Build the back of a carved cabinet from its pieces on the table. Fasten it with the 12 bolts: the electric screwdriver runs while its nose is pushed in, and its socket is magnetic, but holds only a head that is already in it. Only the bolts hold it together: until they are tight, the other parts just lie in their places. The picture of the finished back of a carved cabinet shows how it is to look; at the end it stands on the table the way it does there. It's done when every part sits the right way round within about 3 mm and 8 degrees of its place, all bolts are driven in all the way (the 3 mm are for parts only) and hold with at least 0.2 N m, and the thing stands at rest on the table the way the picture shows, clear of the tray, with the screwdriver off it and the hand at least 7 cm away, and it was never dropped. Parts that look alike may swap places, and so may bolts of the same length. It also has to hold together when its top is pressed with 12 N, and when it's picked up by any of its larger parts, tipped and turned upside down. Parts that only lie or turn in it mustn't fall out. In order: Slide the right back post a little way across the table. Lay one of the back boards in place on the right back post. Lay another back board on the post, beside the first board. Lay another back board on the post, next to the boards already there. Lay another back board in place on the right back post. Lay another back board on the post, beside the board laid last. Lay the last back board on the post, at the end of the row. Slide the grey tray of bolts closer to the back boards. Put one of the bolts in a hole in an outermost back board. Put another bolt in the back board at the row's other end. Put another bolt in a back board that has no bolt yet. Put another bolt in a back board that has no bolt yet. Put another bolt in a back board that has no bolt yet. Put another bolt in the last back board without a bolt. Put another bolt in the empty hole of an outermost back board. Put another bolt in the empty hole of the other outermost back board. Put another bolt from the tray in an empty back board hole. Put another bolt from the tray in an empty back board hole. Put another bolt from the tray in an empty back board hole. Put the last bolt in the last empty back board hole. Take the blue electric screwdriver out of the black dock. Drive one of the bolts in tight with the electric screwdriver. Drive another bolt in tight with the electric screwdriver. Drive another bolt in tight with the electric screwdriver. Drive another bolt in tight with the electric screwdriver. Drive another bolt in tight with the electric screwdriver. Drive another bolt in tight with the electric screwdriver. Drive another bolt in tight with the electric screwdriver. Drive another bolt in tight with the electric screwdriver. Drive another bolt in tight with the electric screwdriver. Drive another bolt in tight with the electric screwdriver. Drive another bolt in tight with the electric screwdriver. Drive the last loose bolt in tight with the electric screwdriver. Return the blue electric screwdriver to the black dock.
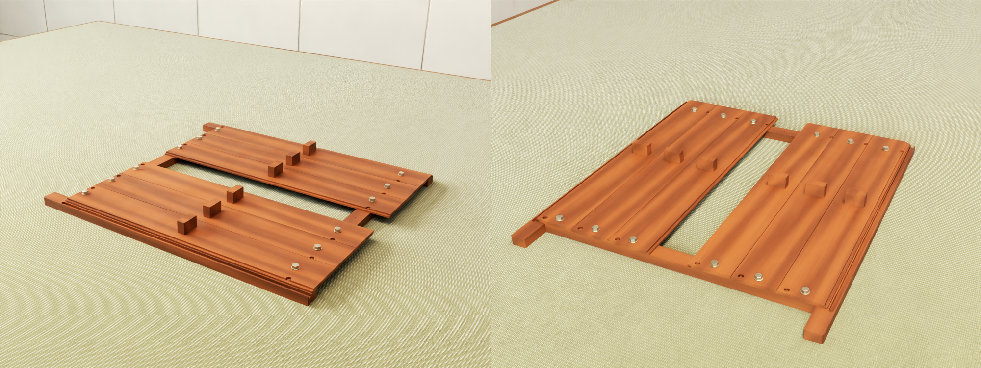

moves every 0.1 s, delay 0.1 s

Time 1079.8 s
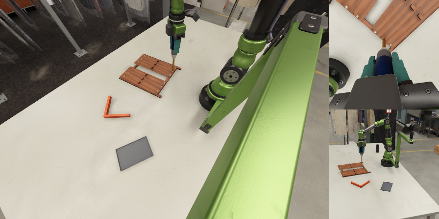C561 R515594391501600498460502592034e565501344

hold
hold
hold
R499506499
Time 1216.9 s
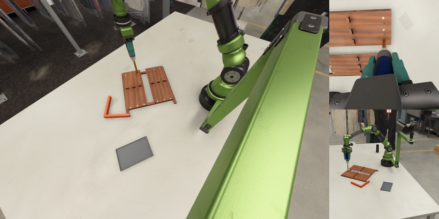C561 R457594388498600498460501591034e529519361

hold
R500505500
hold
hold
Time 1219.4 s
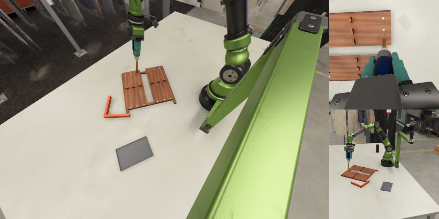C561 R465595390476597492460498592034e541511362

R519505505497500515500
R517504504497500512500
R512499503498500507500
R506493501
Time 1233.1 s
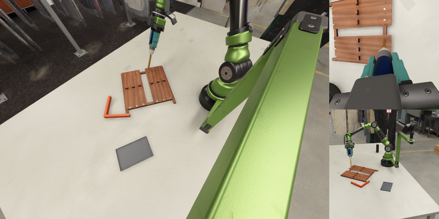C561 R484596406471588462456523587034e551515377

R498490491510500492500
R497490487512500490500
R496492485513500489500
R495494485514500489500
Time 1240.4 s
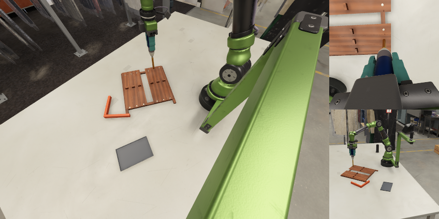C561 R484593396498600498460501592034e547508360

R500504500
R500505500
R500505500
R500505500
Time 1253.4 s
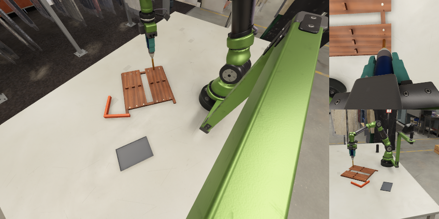C561 R483594395500600498460502592034e546509360

R481503493506500485500
R479504493506500483500
R478506493506500483500
R479506494505500485500
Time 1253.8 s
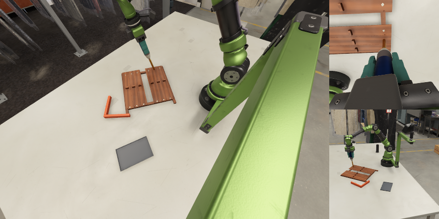C561 R475595392525597507460503592034e533516361

R483504495504500488500
R487500496503500493500
R493493497
R498488499499500503500
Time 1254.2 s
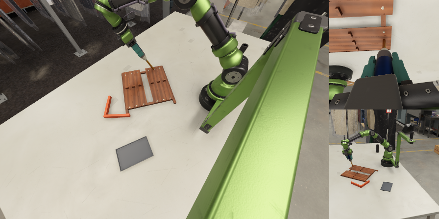C561 R469597390540591512461505592034e518527360

R501486501497500510500
R502486501495500515500
R503486500494500517500
R503487500494500518500
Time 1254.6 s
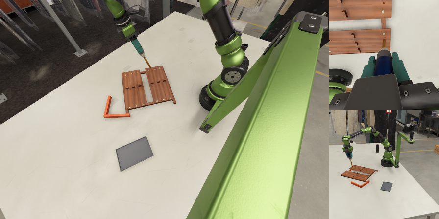C561 R469591391525597507461503592034e525522361

R502490500494500518500
R496492499494500516500
R482495494496500510500
R467498488498500505500
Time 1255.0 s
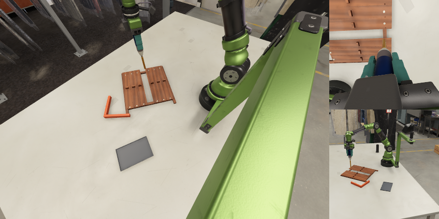C561 R468588390501600499460501592034e537513361

R456500484
R453501484
R455504485
R462507487
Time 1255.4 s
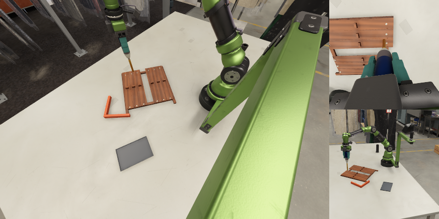C561 R450588384499600498460502592034e526521362

R473507491
R483505494
R492502497
R498500499
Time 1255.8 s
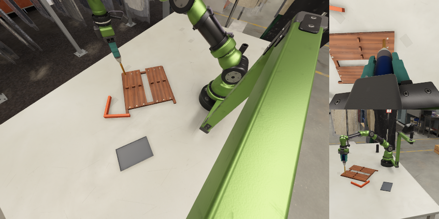C561 R439591380498600498460501592034e516531361

hold
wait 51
R499500502
R499500504
R499501507
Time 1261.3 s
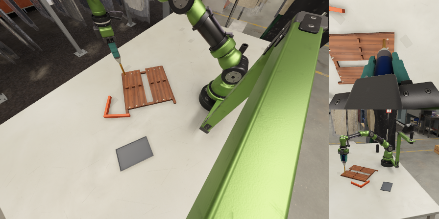C561 R439591380498600498460501592034e515531361

R498501508
R498502507
R499502504
R500503501
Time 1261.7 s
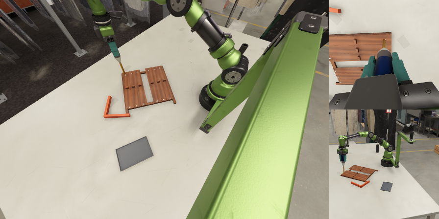C561 R438592383498600498460501592034e514534362

R500502500
R500502500
R501502500
R501502500
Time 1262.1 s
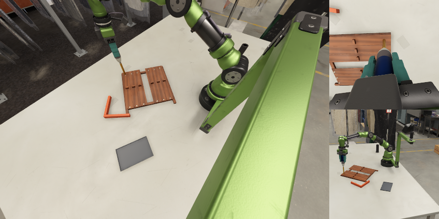C561 R438593383498600498460501592034e514534363

R500503500
R500503500500500500500
R500503500
R500503500
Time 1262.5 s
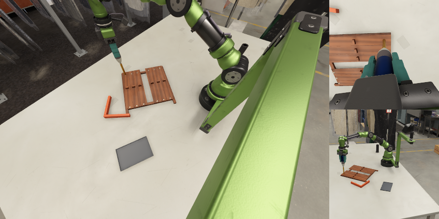C561 R438594383498600498460501592034e514534363

hold
R500504500
hold
hold
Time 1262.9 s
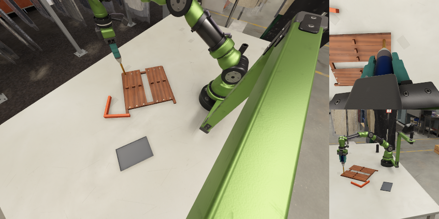C561 R438594383498600498460501592034e514533363

hold
hold
R500502500
hold
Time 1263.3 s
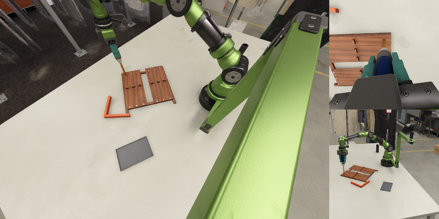C561 R439594383498600498460501592034e514533363

R499503500
hold
hold
R500503500
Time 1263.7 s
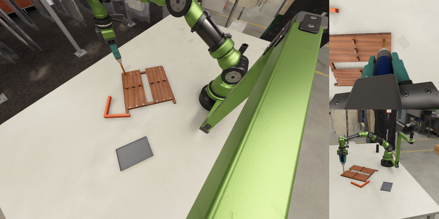C561 R439594383498600498460501592034e514534363

hold
hold
R500504500
hold
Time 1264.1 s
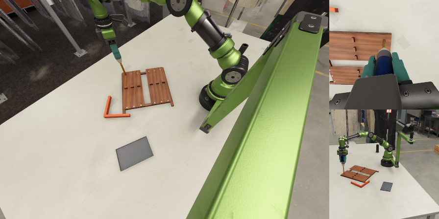C561 R439595383498600498460501591034e514533363

hold
hold
R499504499
hold
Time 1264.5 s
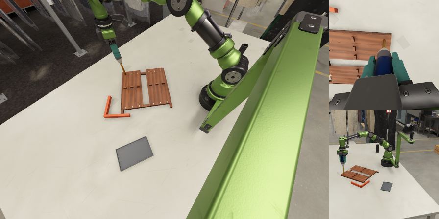C561 R439595384498600498460501592034e514533363

hold
hold
R500504499
R500505499
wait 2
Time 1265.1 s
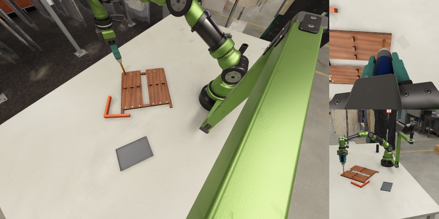C561 R439595384498600498460501592034e514533363

hold
hold
hold
hold
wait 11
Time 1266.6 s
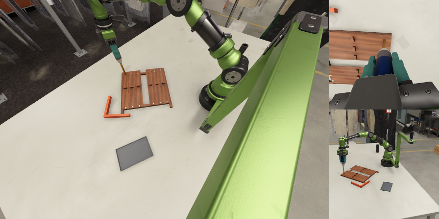C561 R439595384498600498460501592034e514533363

hold
hold
hold
hold
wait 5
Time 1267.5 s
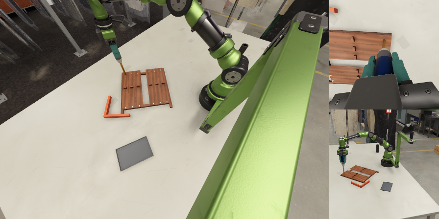C561 R439595384498600498460501592034e514533363

hold
hold
hold
hold
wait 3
